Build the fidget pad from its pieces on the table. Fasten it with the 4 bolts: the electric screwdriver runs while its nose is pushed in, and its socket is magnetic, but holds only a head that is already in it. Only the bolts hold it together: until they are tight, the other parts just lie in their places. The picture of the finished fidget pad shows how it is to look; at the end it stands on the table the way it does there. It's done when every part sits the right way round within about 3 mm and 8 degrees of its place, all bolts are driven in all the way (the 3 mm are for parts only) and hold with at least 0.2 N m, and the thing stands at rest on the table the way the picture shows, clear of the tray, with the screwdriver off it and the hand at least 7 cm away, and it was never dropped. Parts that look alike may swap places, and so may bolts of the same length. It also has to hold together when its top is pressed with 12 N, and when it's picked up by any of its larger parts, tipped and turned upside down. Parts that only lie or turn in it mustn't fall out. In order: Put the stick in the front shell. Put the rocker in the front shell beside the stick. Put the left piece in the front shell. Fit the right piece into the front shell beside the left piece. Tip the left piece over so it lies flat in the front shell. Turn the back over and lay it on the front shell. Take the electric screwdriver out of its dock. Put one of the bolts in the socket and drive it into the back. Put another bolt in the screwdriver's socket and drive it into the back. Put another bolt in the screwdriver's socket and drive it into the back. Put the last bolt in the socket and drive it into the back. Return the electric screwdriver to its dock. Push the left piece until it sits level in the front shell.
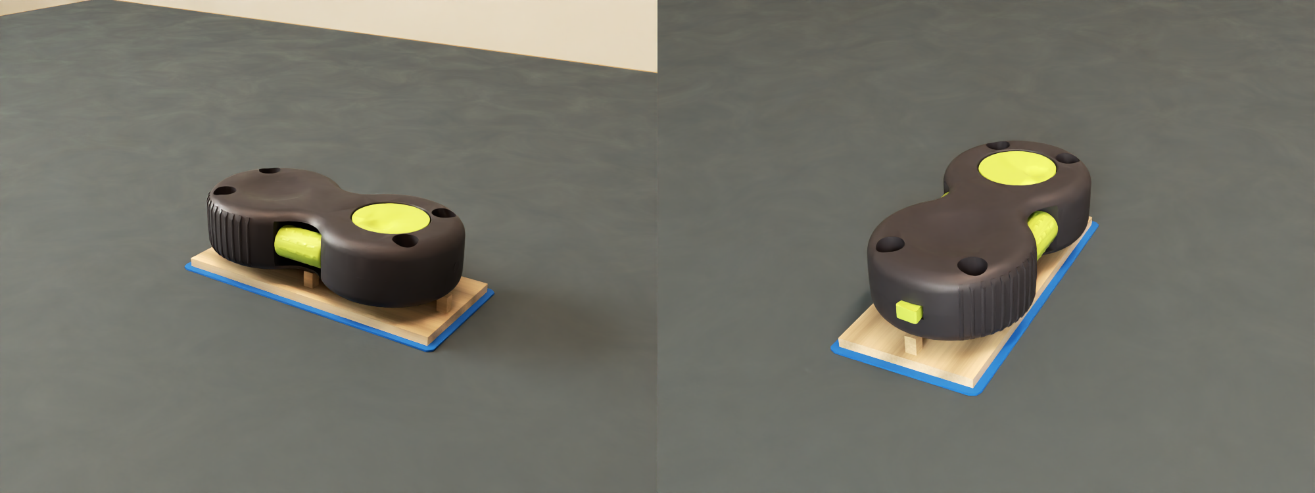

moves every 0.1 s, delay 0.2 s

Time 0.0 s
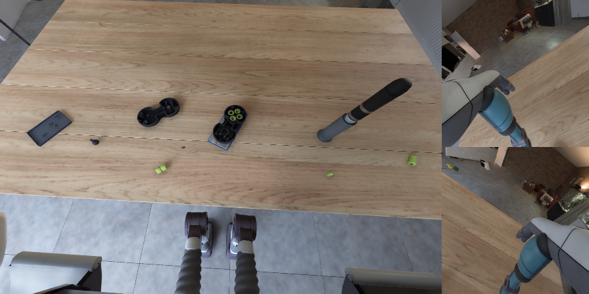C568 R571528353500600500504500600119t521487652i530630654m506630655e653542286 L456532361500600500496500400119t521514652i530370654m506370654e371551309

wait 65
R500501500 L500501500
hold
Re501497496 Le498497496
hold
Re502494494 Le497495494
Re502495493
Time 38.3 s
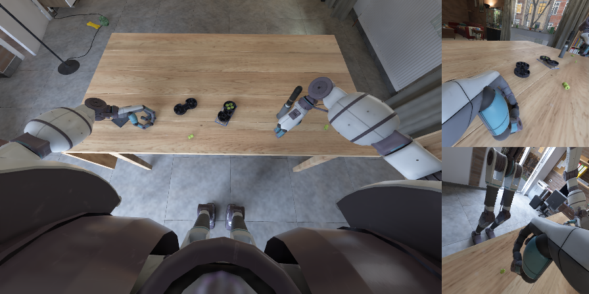C568 R579669338500600500415500447000t524550633i530563634m509556580e652599261 L403685359554577466446500416003t524460633i527428635m509446589e348592259

L500499499m500500496
L500497499m500500496e497494502
L500495500m500500496
L500494501m500499497
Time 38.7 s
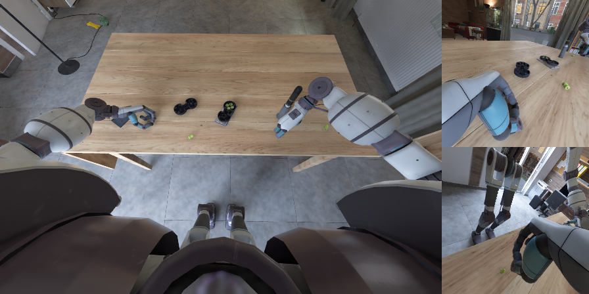C568 R579669338500600500415500447000t524550633i530563634m509556580e652599261 L403685359554577466446500416003t524460633i527428635m509446583e348592259

L501494500
L500495500m500498499
L500497500500501500500
hold
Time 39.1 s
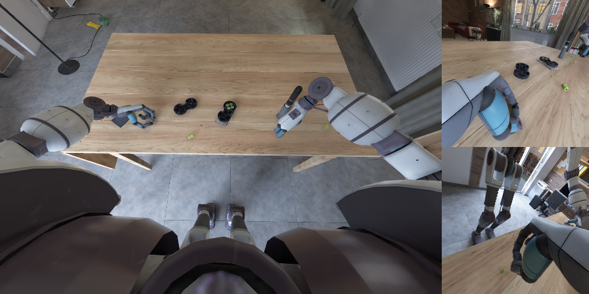C568 R579669338500600500415500447000t524550633i530563634m509556580e652599261 L403683359554577466447500416003t524460633i527428635m509445579e347590259

hold
hold
hold
hold
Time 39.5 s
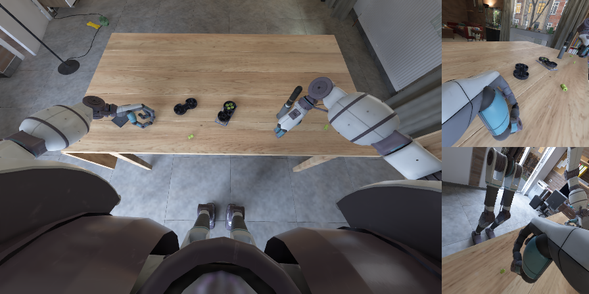C568 R579669338500600500415500447000t524550633i530563634m509556580e652599261 L403682359554577465446500416004t524460633i527428635m509444579e347589260

hold
Lt500495499
hold
Lt500495498
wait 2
L500499500
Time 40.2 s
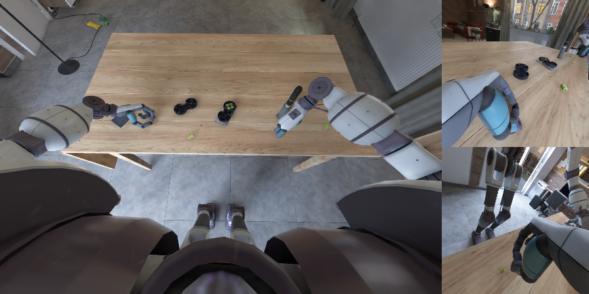C568 R579669338500600500415500447000t524550633i530563634m509556580e652599261 L403682359554577465446500416004t524460634i527428635m509444579e347589260

L501497500501500501500
L505494500503501503500
L510489501505501505500
L515486501508502507500
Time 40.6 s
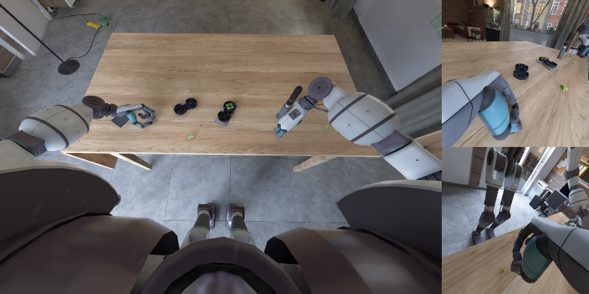C568 R579669338500600500415500447000t524550633i530563634m509556580e652599261 L403682359554577466446500416004t524460634i527428635m509444579e347589259

L520485499511503510500
L524485498513504512500
L527486499514504512500
L528488500514504512500
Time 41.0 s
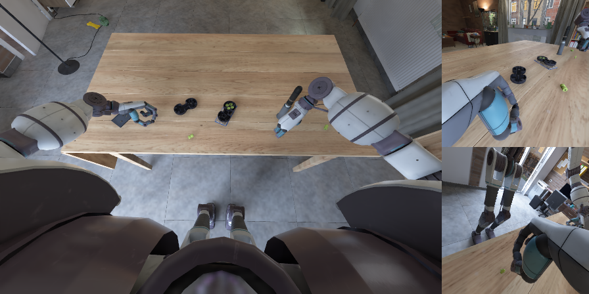C568 R579669338500600500415500447000t524550633i530563634m509556580e652599261 L409677359544585473443503418004t524460634i527428635m509444579e343583257

L527490501514504512500
L526492501514504512500
L526494500514505512500
L526494499514505512500
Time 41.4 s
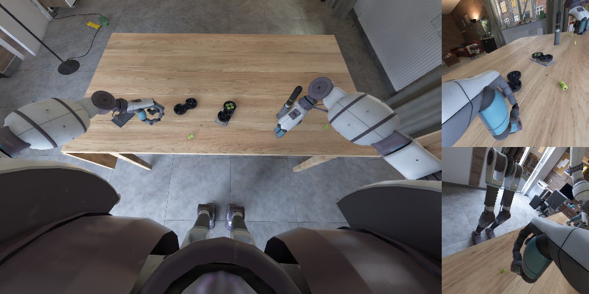C568 R579669338500600500415500447000t524550633i530563634m509556580e652599261 L419673360527596488437508422004t524460634i527428635m509444579e340576257

L526494499514504512500
L526494500514504512500
L527496500514504512500
L527498501514505512500
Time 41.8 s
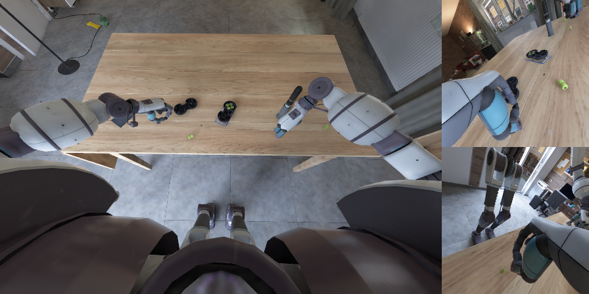C568 R579669338500600500415500447000t524550633i530563634m509556580e652599261 L429671361510599506431511428004t524460633i527428635m509444579e340576258

L526499501514504512500t501495498i501505498e512528498
L525499501514504513500t500497500i500502500
L499500500499500500500t500498500
Lt500498500i500502500
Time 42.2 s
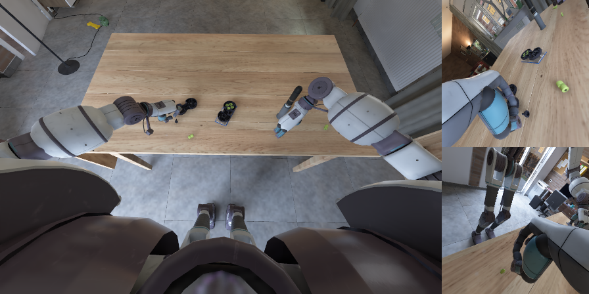C568 R579669338500600500415500447000t524550633i530563634m509556580e652599261 L439669362494597525425512435000t524456632i528433633m509444579e344585257

Lt500498500i500502500
Lt500498500i500502500
Lt500497500i500502500
Li500503499
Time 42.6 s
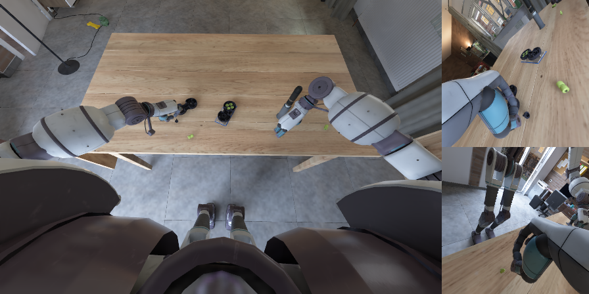C568 R580669338500600500415500447000t524550633i530563634m509556580e652599261 L439669362494597524425511435000t524453632i528435634m509444579e344585257

Lt500497499
hold
hold
hold
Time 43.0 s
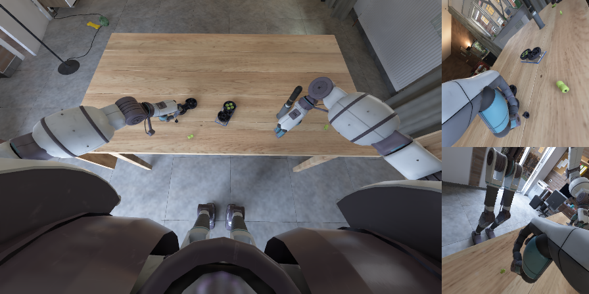C568 R579669338500600500415500447000t524550633i530563634m509556580e652599261 L439669362494597524425511435000t524452632i528436634m509444579e344585257

hold
hold
hold
hold
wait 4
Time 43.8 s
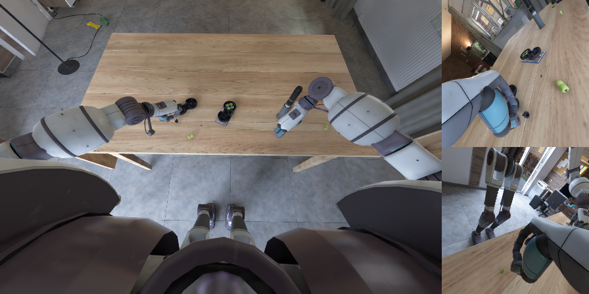C568 R579669338500600500415500447000t524550633i530563634m509556580e652599261 L439669362494597524425511435000t524452632i528436634m509444579e344585257

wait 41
Li500502499
Lt501500500i500498500m500501505
Lt500504501i499493501m500500507
Lt500505501i499491501m500501508
hold
Lm500500503
Lm500501506
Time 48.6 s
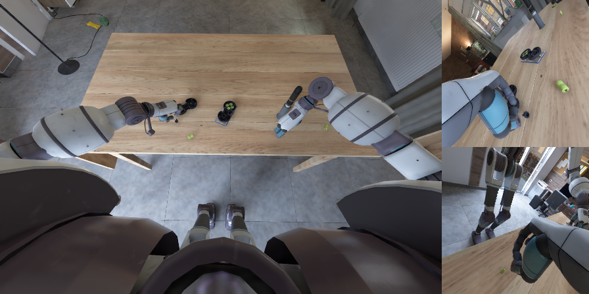C568 R579669338500600500415500447000t524550633i530563634m509556580e652599261 L439669362494597524425511435000t524456633i527428635m509445586e344585257

hold
hold
hold
hold
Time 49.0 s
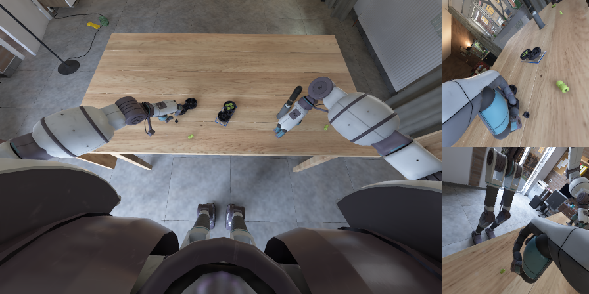C568 R579669338500600500415500447000t524550633i530563634m509556580e652599261 L439669362494597524425511435001t524457633i527426635m509446593e344585257

hold
Rt502511494i500490494m500499501
Rt501504497i499497497m500499505
Rt500496500i498506500m500500507
Rt500493500i498510501m500500508
Ri499508501m500500507
Ri498505501m500499506
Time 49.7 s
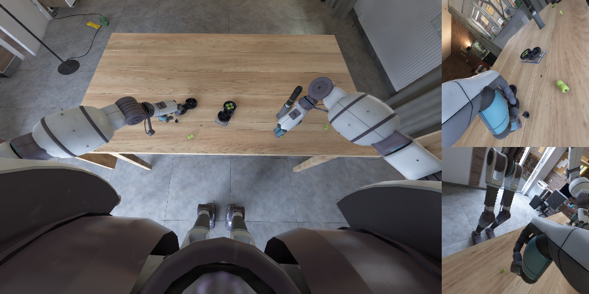C568 R579669338500600500415500447000t524548632i528567634m509555586e652599261 L439669362494597524425511435001t524457633i527426635m509446593e344585257

Rm500500503
hold
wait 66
R500499500 L500498499
R500497500 L500496499
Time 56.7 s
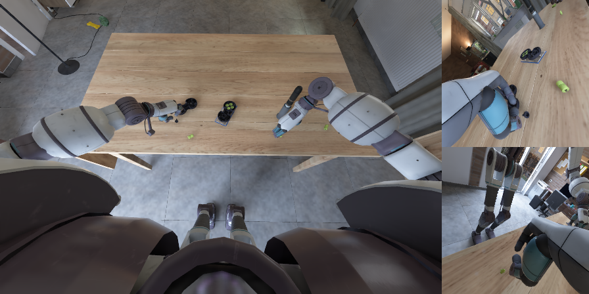C568 R579669338500600500415500447001t524543633i527574635m509554593e652599261 L439669362494597524425511435001t524457633i527426635m509446593e344585257

R500494500 L500492499
R499492500 L500488499t500501500i500499500
R499488500 L501484499501501500500
R499485501 L502484499502502501500t500502500i500499500
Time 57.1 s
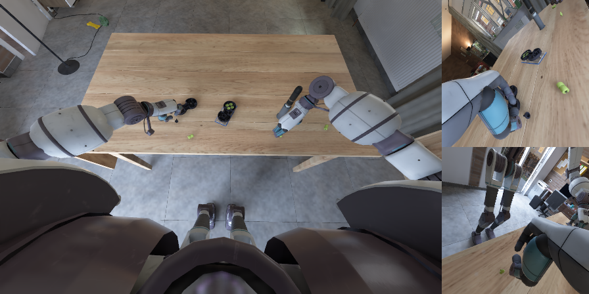C568 R579667338500600500415500447001t524543633i527574635m509554593e652598261 L439667361494597524425511435001t524457633i527426635m509446593e343584257

R500483501 L502490501505505503500t500505500i499496500
R500484500 L502498503507507505500t500502500i499499500
R501488500 L503506505509509506500t500504500i499496500
R501492500 L504512506510511507500t500504500i499496500
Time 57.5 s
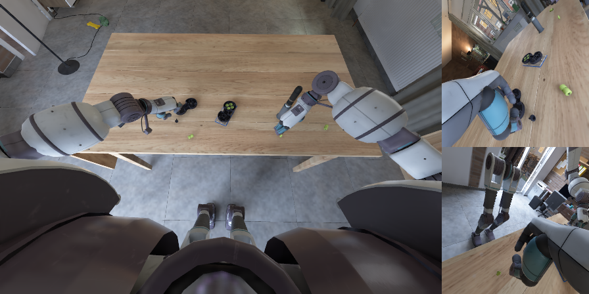C568 R579660338500600500415500447001t524543633i527574635m509554593e654596261 L440662362492595531420512441006t524461633i526423635m509446593e342581257

L503516506511512508500
R500499500 L503516506511512508500
L503516505511512508500i500499500
L503516505511512508500
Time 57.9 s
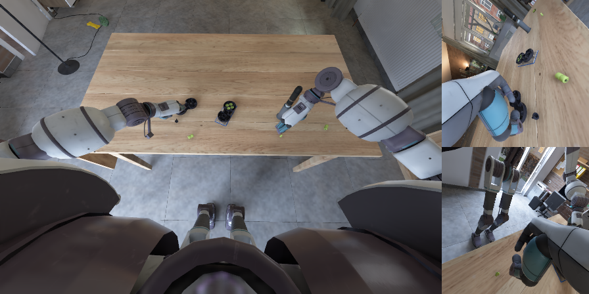C568 R579658338500600500415500447001t524543633i527574635m509554593e654595261 L441666365488589544412511454011t524464633i526419635m509446593e344584258

L504516506512512508500
L504516506511512508500
L503515506510511507500
L503512506509509506500
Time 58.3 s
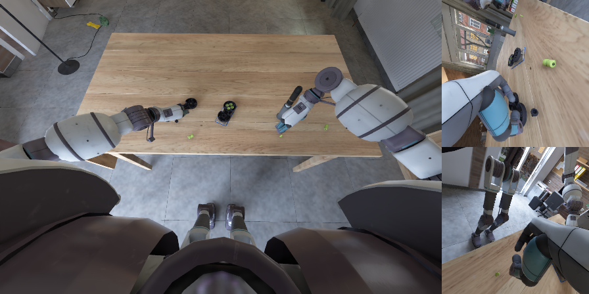C568 R579658338500600500415500447001t524543633i527574635m509554593e654595261 L442673368487579560404506471012t524465633i526419635m509446593e346588258

L502509504506506504500
L501505502504504503500
hold
hold
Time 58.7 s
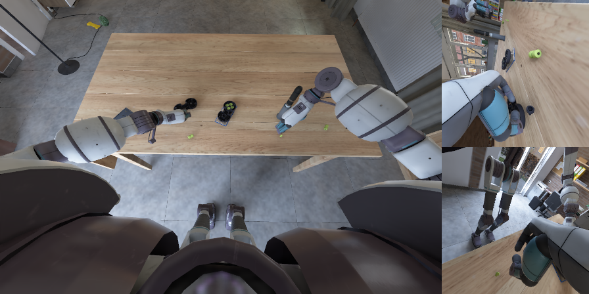C568 R579658338500600500415500447001t524543633i527574635m509554593e654595261 L443677371489571569401501483012t524465633i526419635m509446593e347591259

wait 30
L499501498
L497502495
L495503492
L493505489500499500500
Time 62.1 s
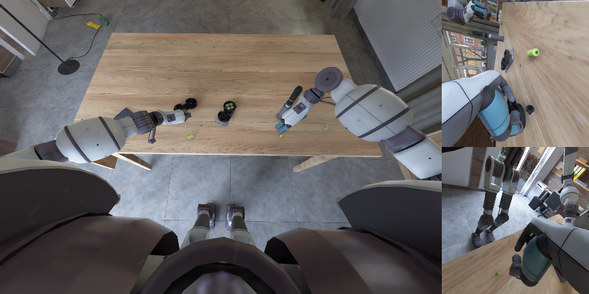C568 R579658338500600500415500447001t524543633i527574635m509554593e654595261 L443677370489571570401500484012t524465633i526419635m509446593e347591259

L492508488
L493512488
L495511493
L498510497
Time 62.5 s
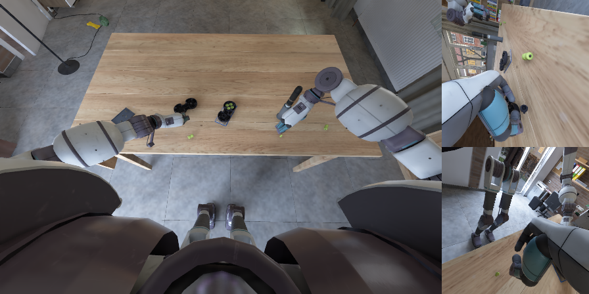C568 R579658338500600500415500447001t524543633i527574635m509554593e654595261 L441679366488571570401500483012t524465633i526419635m509446593e347591255

L499507500
L500505500
L500503500
hold
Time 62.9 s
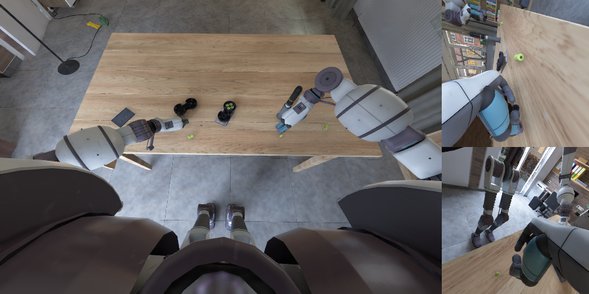C568 R579658338500600500415500447001t524543633i527574635m509554593e654595261 L439683364488571570401500483012t524465633i526419635m509446593e347593253

hold
Lt500498500i500502500
Lt500495500i500505500
hold
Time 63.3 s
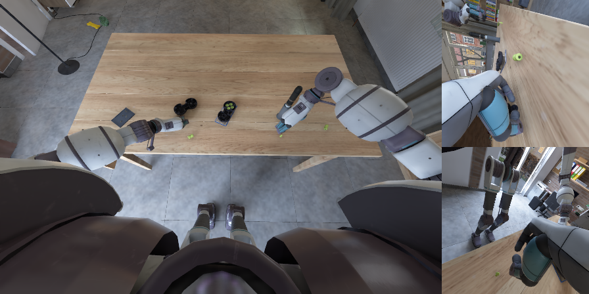C568 R579658338500600500415500447001t524543633i527574635m509554593e654595261 L439684364488571570401500483012t524465633i526419635m509446593e347593253

Li501505500
Li501505500
Lt500499500i501505500
Lt500498500i501505500
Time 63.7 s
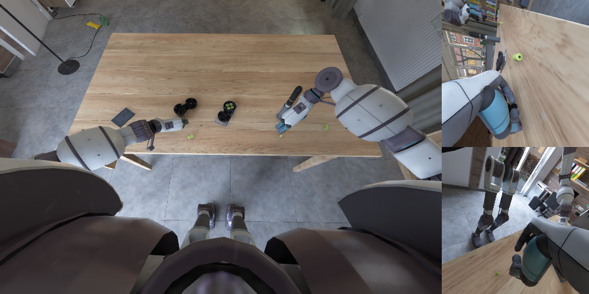C568 R579658338500600500415500447001t524543633i527574635m509554593e654595261 L439684364488571570401500483005t524460633i526423636m509446593e347593253

Lt500497500i500506499
Lt500500499i500502499
Lt500498499i500503498m500500498
L499501500t501497498i501504497m500501496
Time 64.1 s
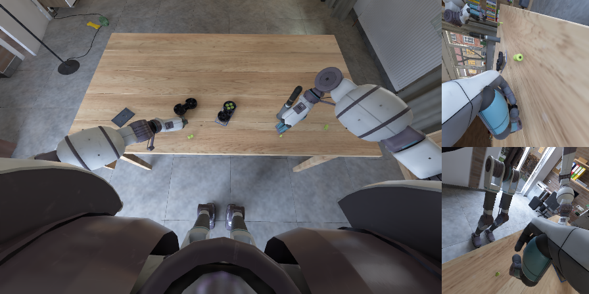C568 R579658338500600500415500447001t524543633i527574635m509554593e654595261 L439684364488571570401501483002t524459633i527427636m509446593e347593253

L499500500
L499498500t500496499i501506498m500500496
L500496500m500500496
L500494500m500500496
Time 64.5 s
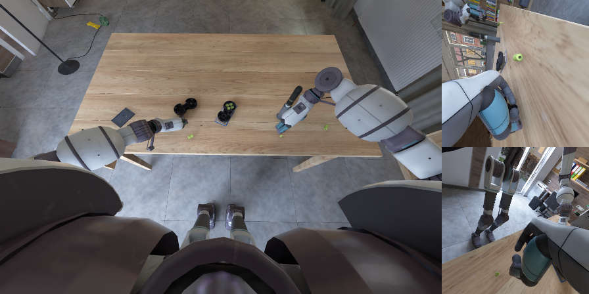C568 R579658338500600500415500447001t524543633i527574635m509554593e654595261 L439684364488571570401501483002t525459633i527427636m509447590e347593253

L499494500i501505497m500500496
L499494500m500500496
Lt501495498m500500496
Lm500500497
